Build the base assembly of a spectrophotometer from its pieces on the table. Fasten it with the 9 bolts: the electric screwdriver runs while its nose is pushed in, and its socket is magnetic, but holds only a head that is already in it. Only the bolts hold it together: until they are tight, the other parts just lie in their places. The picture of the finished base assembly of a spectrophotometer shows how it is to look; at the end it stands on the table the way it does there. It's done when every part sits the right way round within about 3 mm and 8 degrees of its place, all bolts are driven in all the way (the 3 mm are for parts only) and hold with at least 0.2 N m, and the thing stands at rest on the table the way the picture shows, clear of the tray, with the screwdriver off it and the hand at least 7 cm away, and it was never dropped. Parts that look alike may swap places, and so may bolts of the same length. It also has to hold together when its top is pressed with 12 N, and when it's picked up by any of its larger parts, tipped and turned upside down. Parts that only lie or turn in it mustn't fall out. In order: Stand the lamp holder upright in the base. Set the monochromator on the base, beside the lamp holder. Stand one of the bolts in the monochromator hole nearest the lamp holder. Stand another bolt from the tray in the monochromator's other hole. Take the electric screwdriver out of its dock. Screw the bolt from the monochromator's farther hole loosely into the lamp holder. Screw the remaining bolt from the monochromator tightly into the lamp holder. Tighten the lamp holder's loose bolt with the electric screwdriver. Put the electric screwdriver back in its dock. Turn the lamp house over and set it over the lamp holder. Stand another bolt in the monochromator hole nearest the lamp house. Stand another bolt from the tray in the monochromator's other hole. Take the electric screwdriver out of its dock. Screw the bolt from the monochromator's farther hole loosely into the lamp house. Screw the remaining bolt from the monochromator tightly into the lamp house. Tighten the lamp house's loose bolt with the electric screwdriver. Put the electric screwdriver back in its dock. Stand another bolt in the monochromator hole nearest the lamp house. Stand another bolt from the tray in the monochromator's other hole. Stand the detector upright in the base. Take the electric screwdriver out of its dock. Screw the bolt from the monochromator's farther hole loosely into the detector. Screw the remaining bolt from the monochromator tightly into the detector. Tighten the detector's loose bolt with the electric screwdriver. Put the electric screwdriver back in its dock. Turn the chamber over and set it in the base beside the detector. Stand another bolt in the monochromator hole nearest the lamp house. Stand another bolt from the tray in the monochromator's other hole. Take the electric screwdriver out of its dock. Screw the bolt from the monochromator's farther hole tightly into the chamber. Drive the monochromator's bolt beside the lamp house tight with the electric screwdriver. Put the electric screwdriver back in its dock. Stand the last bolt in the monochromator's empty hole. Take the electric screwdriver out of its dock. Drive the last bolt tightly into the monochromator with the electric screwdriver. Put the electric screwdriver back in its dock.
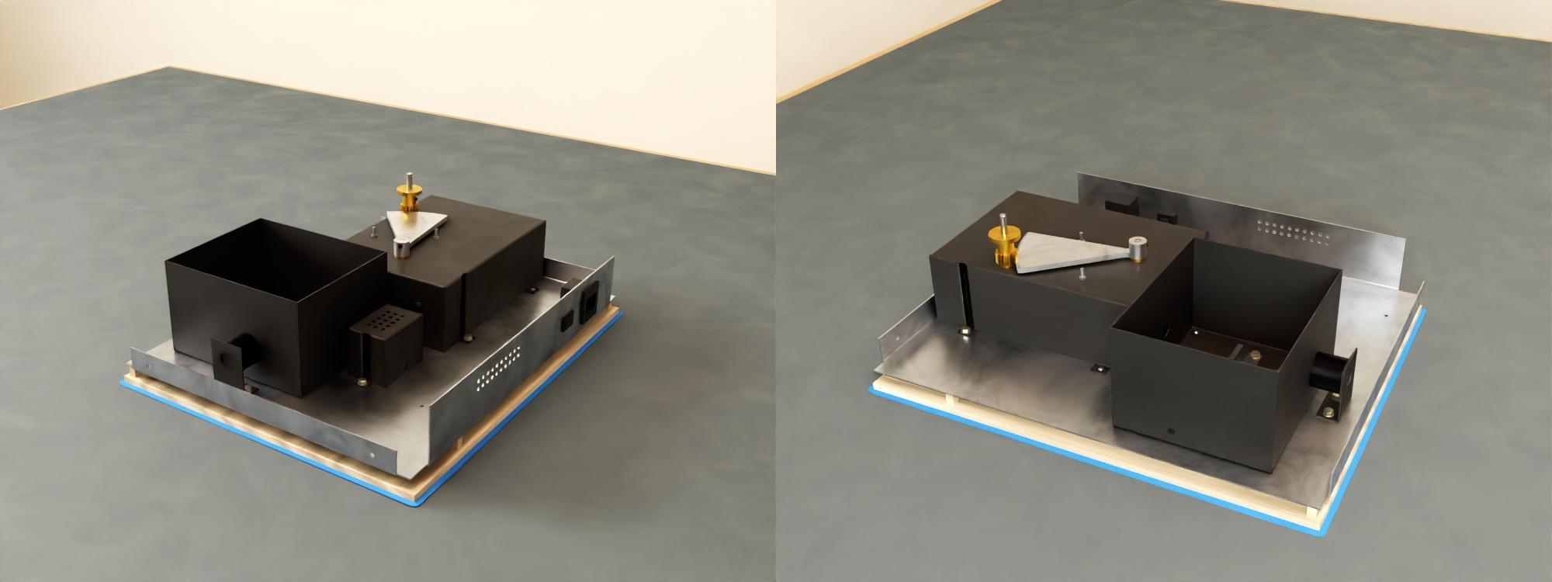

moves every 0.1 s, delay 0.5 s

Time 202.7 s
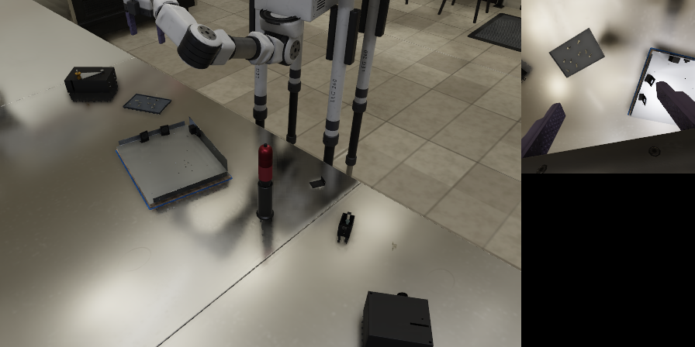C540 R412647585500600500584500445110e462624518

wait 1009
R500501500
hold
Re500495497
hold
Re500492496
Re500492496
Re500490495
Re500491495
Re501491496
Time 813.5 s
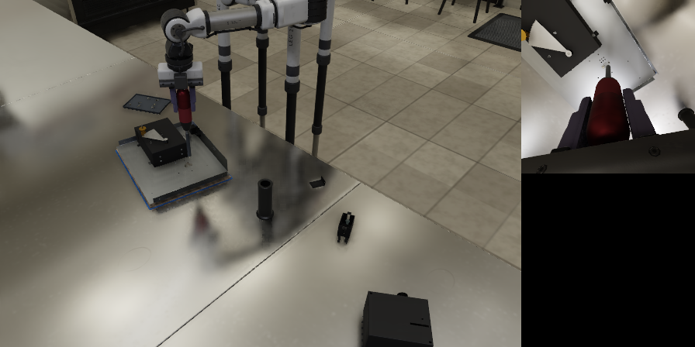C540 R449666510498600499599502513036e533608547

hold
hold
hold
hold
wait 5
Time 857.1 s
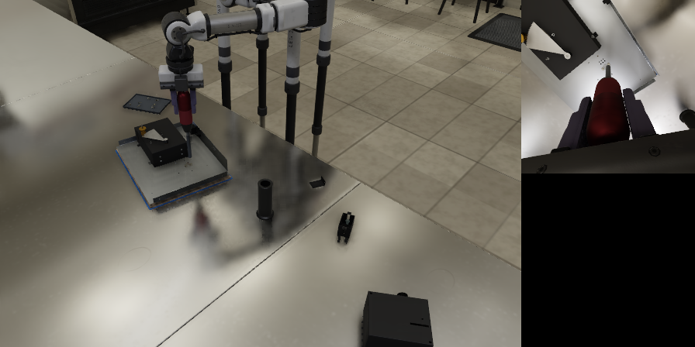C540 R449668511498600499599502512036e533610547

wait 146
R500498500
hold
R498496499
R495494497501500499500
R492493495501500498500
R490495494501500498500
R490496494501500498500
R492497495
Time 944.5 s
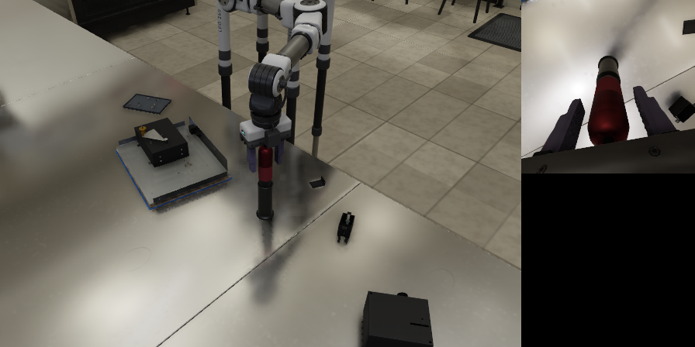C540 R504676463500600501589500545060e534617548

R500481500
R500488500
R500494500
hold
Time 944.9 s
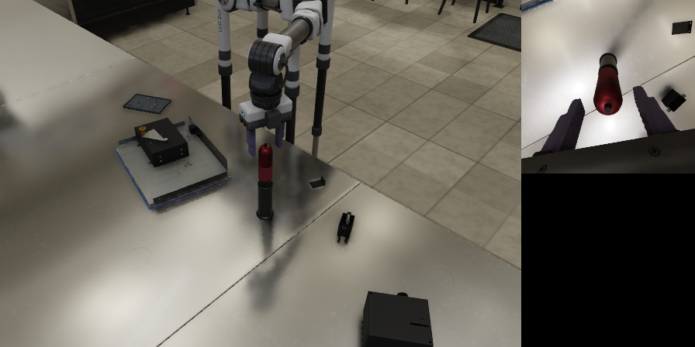C540 R504663463500600500589500545060e533611548

hold
hold
hold
hold
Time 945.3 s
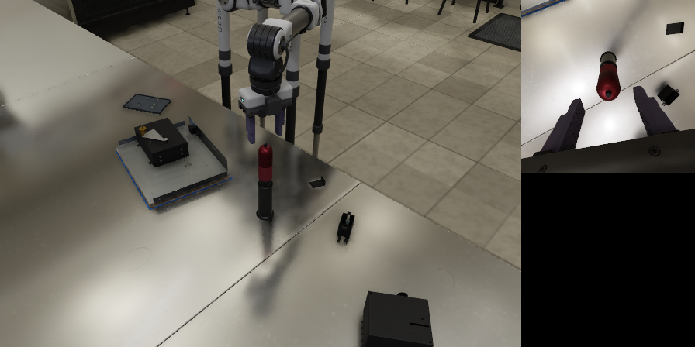C540 R504655463500600501589500545060e532607548

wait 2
B500502500
B501507500
B503514500
B504521500
B505526500
B506531500
B507535500
B507538500
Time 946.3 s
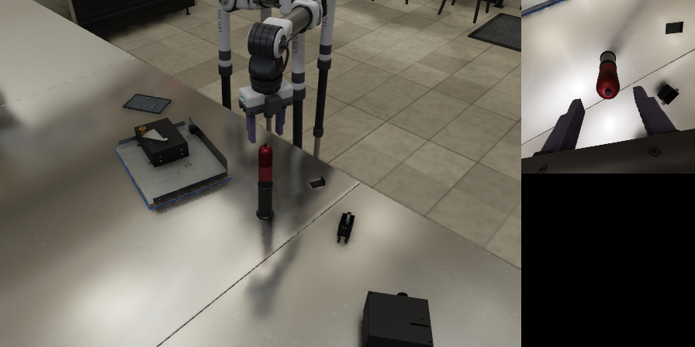C540 R504655462500600500589500545060e533607547

B508540500
B508540500
B507538500
B507536500
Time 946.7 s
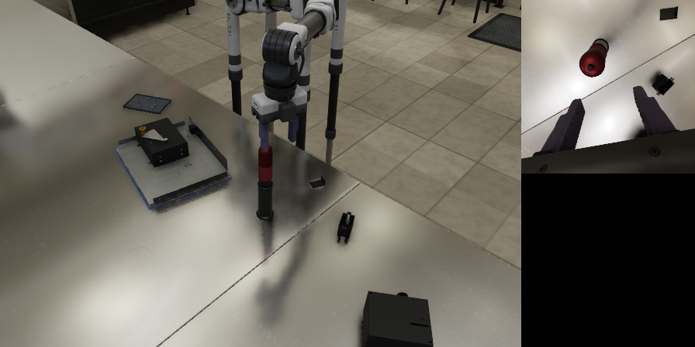C540 R511655456500600501589500545060e541607539

B506533500
B505529500
R500500500 B504523500
B504517500
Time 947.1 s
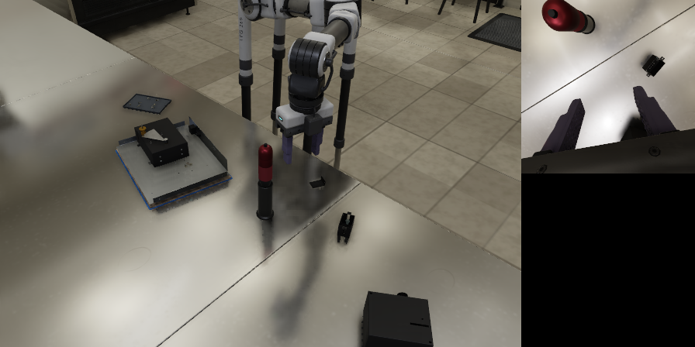C540 R525655442500600501589500545060e554607527

B502510500
hold
hold
hold
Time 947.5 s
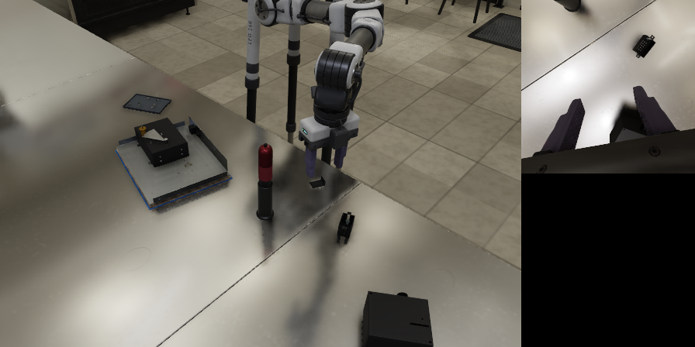C540 R536655432500600501589500545060e564607517

hold
hold
hold
hold
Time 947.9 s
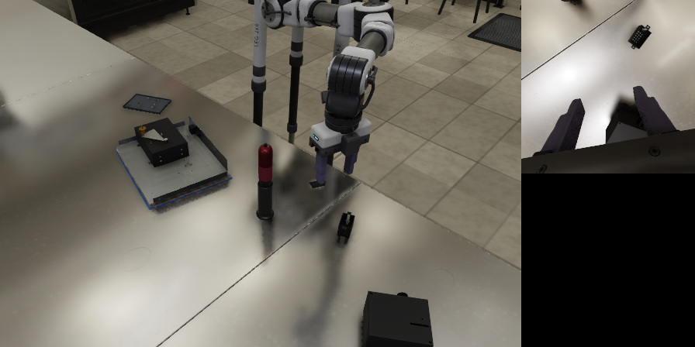C540 R540656428500600501589500545060e568607513

hold
hold
hold
hold
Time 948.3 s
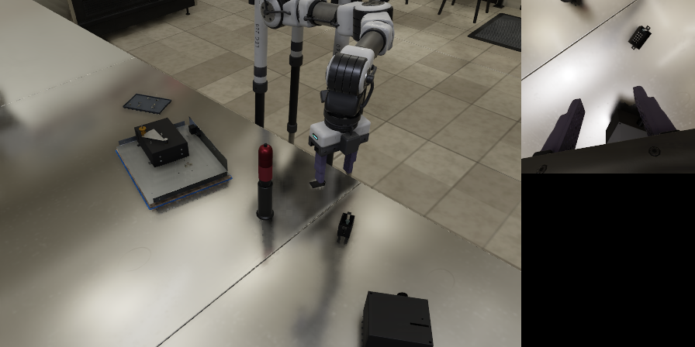C540 R539655428500600501589500545060e568607513

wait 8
R500501500500498500500
R501503501501495500500
R503507503501489499484
R505512505502481498500
R506516506503474498500
R507518507502470498500
R507520508502468497500
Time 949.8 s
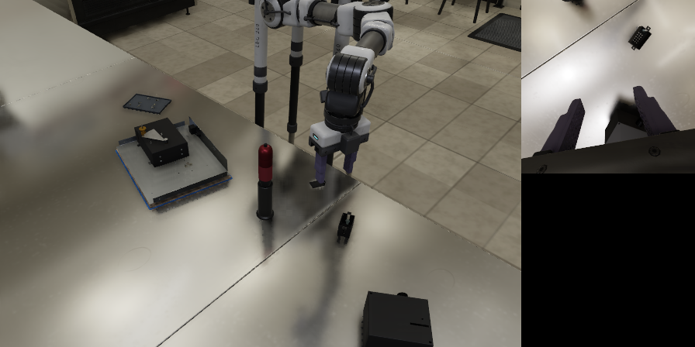C540 R540656428500600501588500547060e568607513

R507522508502468497500
R507523508501468497500
R508523508501467497500
R508523508501467496500
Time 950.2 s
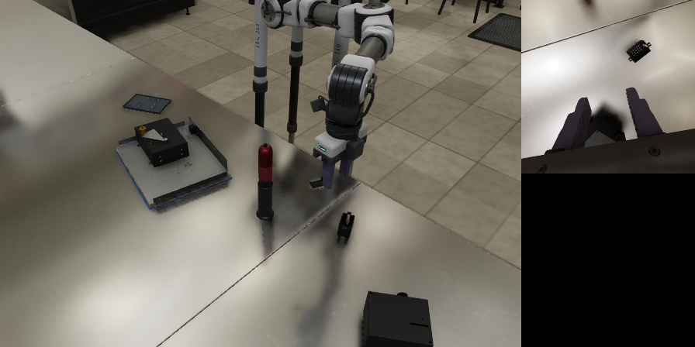C540 R541660430501600504573496568044e569608514

R507524508502468495500
R507525508502468495500
R507526508502467495500
R508526509502467494500
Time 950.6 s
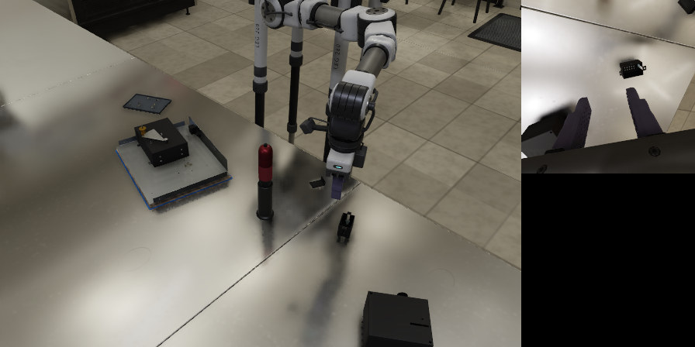C540 R545671434503600508527492596044e572611515

R507527509503468492500
R507528509504468491500
R507528509505469490500
R507528510505470489500
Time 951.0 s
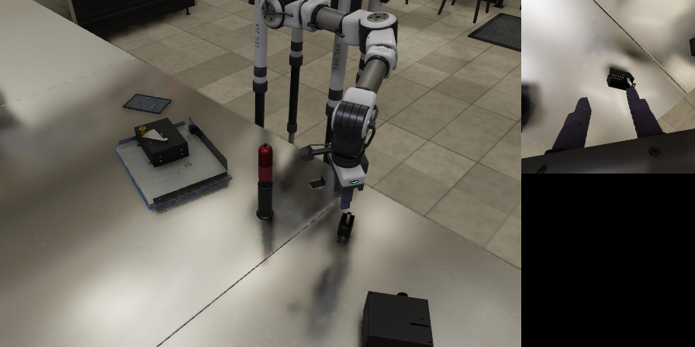C540 R548682438505599513477489597044e573615516

R507526509505472488500
R506523508505476490500
R505516505504483493500
R503509503502490495500
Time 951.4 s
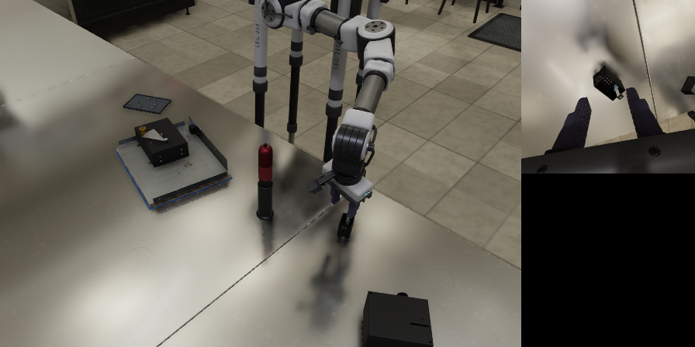C540 R551694442509597522433490573044e572620515

R501503501
hold
hold
hold
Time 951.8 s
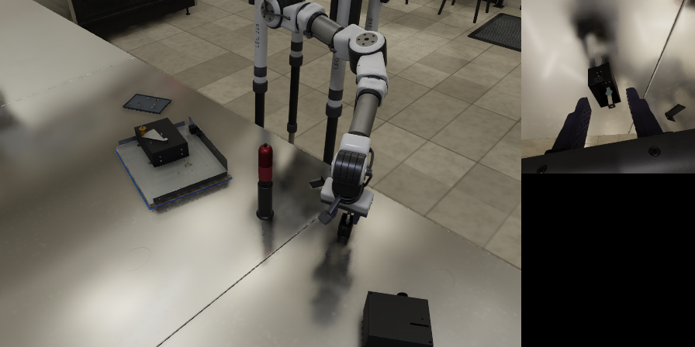C540 R554705446512593534409497541044e568626511

hold
R500500500
hold
hold
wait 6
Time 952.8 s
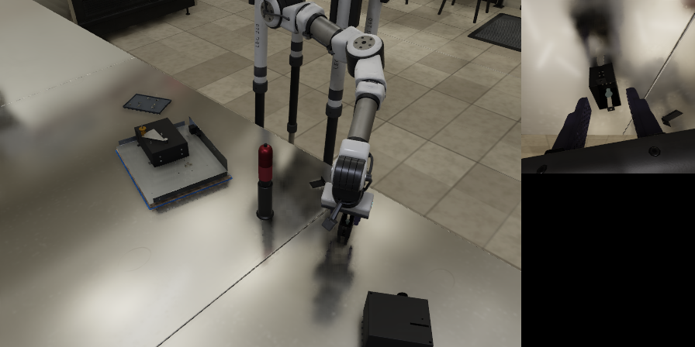C540 R555706446513593535407500536044e566627510

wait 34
R500501500
R501503501
R501507502
R502511504
R503514506
R503516506
R503515505500500499500
R503512504
R502508503
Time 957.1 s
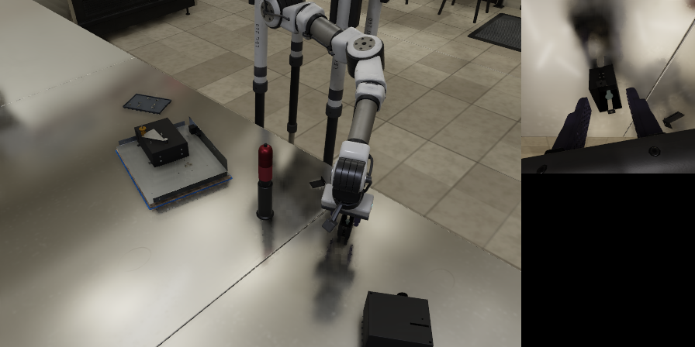C540 R555708447513593535407500536044e566628510

R501505502
hold
hold
R500500500
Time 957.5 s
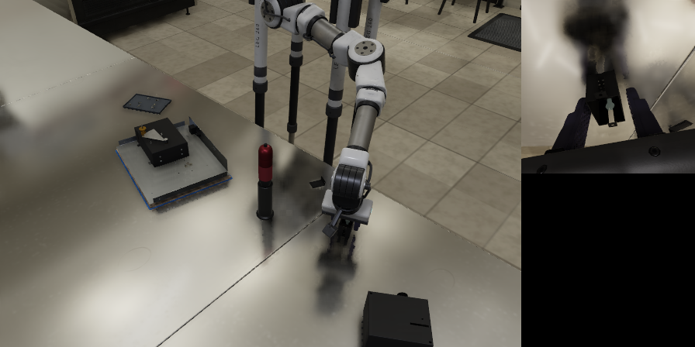C540 R556715449514592536407501536044e568631512

hold
hold
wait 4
R500500500500500500460
R500500500500500500460
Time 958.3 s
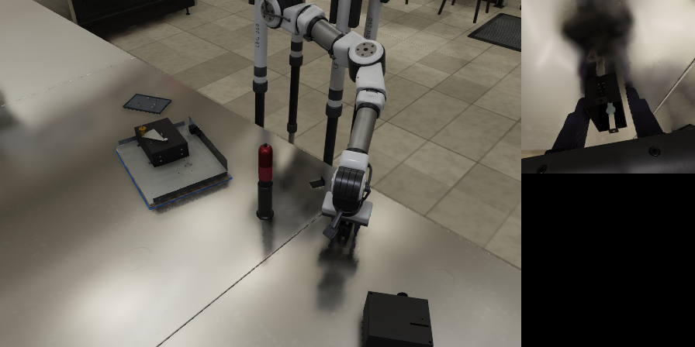C540 R557716450514592535407501536044e568632512

R500500500500500500460
hold
R500500500500500500460
R500500500500500500490
R500500500500500500490
R500500500500500500490
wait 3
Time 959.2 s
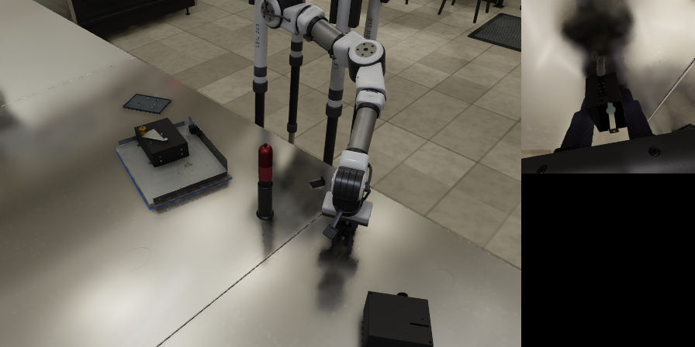C540 R557716450514592535407501536031e568632512

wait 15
R500499500
R500494500
R500488500e500489500
R500486500
R500491500
hold
hold
R500499500
hold
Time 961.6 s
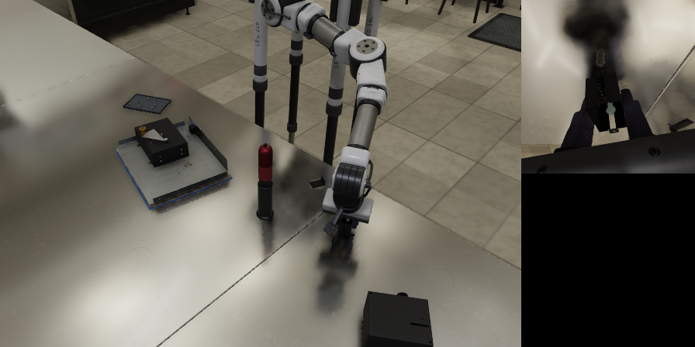C540 R557713450514592535407501536031e568630512

hold
hold
hold
hold
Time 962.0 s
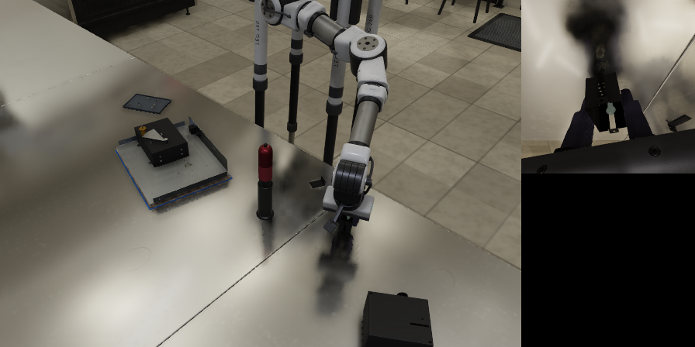C540 R557712450514592536407501536031e569628512

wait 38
R500500500499501502500
R500499500498502504500
R499499499495504508500
R499497498490507513500
R498496498487509518500
R498495498485511520500
R497495497483513521500
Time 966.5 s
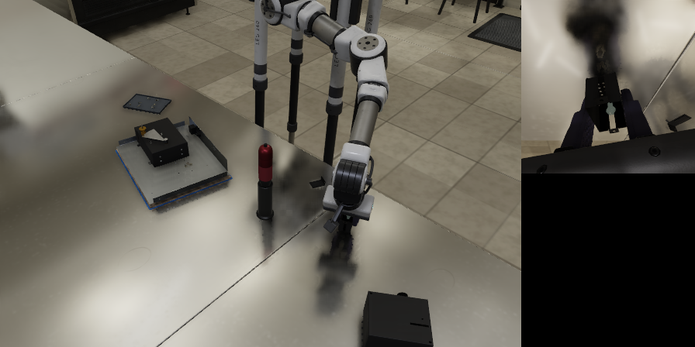C540 R557712450513593535407500536031e569628513

R497496497482513521500
R497497497482513520500
R498498498481512519500
R498499498480512519500
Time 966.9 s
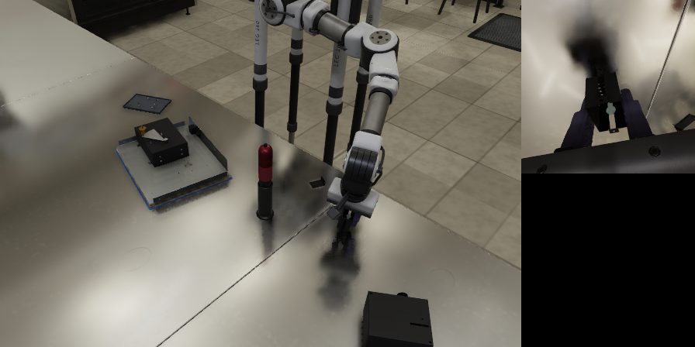C540 R556710449499598521412489546031e579628521

R498500498479511519500
R498500498479510518500
R498501498479508518500
R499503499480507516500
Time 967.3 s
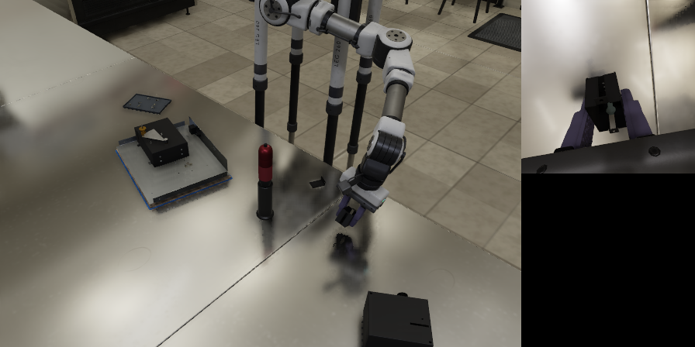C540 R555709448471596498428480567031e590635536

R499506499483505513500
R499507499488503509500
R499508499494502506500
R499506500
